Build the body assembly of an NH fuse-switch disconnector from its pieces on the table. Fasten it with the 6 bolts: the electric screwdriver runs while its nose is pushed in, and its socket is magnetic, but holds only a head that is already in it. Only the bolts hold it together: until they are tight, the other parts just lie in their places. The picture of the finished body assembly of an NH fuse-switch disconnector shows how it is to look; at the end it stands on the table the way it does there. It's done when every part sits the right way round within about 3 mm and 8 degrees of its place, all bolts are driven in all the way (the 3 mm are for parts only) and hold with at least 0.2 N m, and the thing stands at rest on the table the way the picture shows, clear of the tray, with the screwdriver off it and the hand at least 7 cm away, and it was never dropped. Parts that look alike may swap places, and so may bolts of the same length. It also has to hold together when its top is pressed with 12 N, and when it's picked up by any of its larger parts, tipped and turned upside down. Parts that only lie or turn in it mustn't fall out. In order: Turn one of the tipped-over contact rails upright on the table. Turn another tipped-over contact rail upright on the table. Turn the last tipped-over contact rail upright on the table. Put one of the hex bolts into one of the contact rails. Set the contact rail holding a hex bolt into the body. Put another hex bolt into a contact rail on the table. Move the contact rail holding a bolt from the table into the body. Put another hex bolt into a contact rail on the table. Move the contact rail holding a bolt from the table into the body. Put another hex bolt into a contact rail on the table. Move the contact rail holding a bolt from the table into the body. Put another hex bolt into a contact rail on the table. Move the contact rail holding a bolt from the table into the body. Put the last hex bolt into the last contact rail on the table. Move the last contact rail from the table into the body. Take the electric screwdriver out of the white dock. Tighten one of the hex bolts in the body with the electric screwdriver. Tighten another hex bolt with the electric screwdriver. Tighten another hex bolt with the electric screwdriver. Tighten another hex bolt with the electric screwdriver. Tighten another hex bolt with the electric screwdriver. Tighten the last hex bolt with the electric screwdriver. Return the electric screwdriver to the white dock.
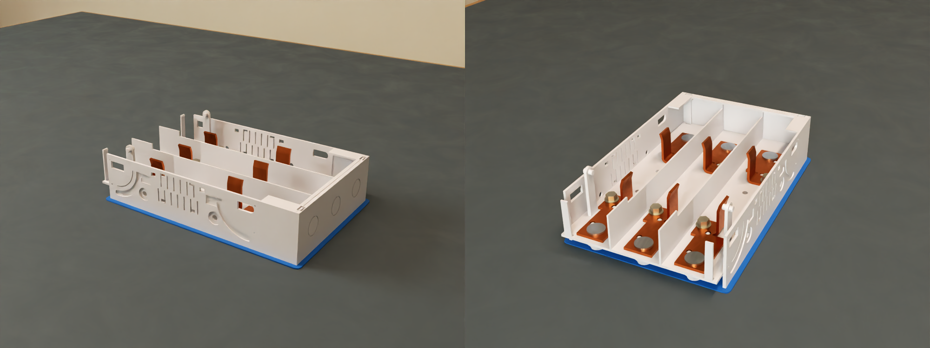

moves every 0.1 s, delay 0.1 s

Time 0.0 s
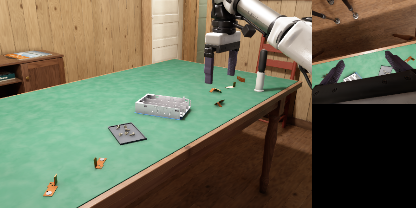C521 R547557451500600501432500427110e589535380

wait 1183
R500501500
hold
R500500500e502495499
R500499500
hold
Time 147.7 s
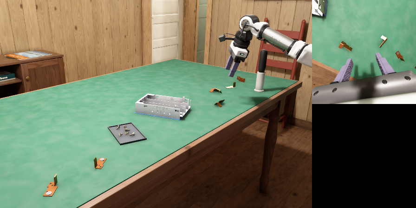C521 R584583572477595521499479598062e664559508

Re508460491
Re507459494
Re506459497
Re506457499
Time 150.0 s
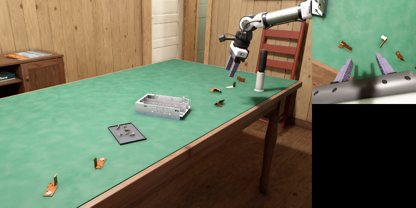C521 R584583572478595520499479598062e669506509

Re495489498
Re496488499
Re496489499
Re496490499
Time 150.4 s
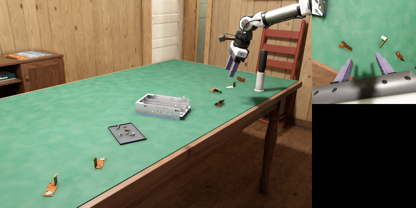C521 R584583572478595521499479598062e667501508

Re496490499
hold
R500499499e498494499
hold
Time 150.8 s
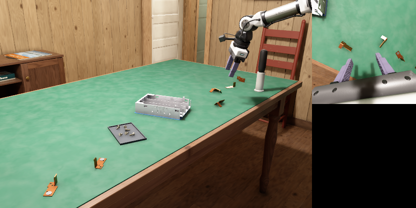C521 R584584572478595521499479598062e665497508

hold
hold
hold
hold
hold
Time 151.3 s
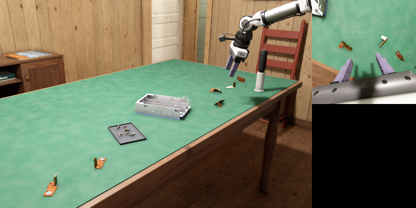C521 R584583572478595521499479598062e665496508

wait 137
R500500500500499500500
R500502499502496500500
R500504498503491499500
R499506496506483498500
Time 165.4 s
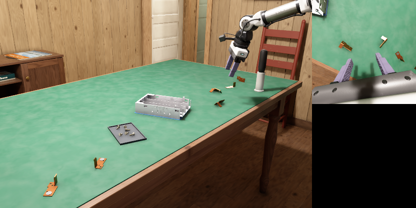C521 R584583572477595521496478597062e665496508

R499508494508477497500
R499510492510473497500
R498511492512471497500
R498511492512470496500
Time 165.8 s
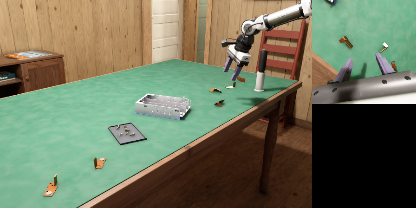C521 R583587569474593524465468588062e668498506

R499511491512470495500e507503497
R499511491513471495500e504495499
R499510491514471495500e502490501
R499510491514471495500e501489502
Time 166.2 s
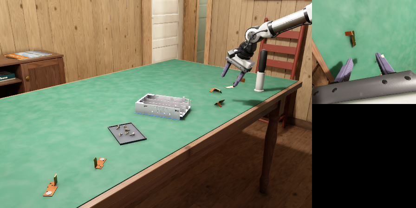C521 R583592566468591528430458557062e670500505

R499511491514472494500e501493502
R498510491515472493500e501496501
R498510491515472493500e499497501
R498510491515473493500
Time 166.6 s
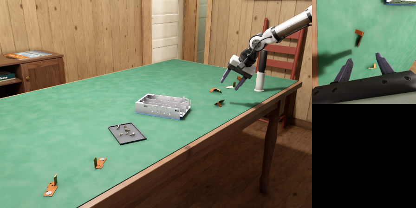C521 R582596562463587533410457512062e671496505

R498511492516473493500e500501500
R499511492516473493500
R499510492516474492500e501503499
R499509492516476492500e501505498
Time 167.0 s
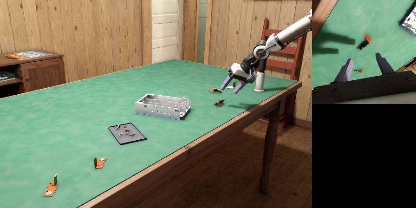C521 R581601558458583537411470466062e671497505

R500509493514479493500
R500507495510485495500e500502499
R500504497506491497500
R500501498503496499500
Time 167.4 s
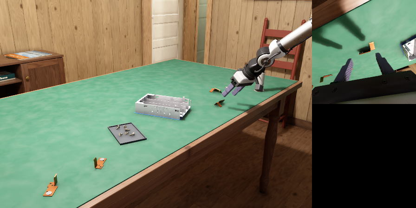C521 R581604555454579540424489435062e671499505

hold
R500500500
hold
hold
hold
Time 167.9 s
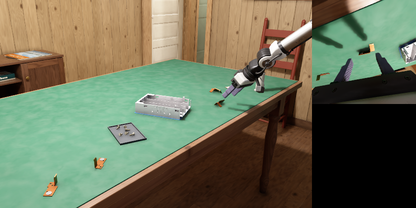C521 R581605554454579540427491433062e672499504

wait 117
R500500500500500500497
R498502501500500500507
R496506502500500500490
R494511504500500500494
R493514505500500500490
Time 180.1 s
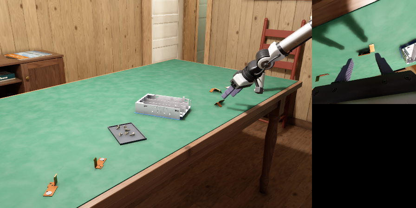C521 R580606555454579540427491433059e670500505

R493515505
R493513505500500500496
R494510504
R496507504
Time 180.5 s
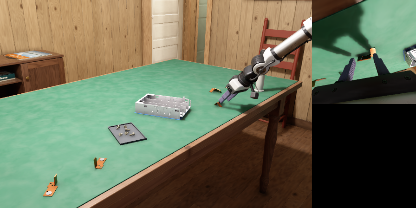C521 R577612557454579541427491433048e665504506

R497505503
R498503502
R499502501
hold
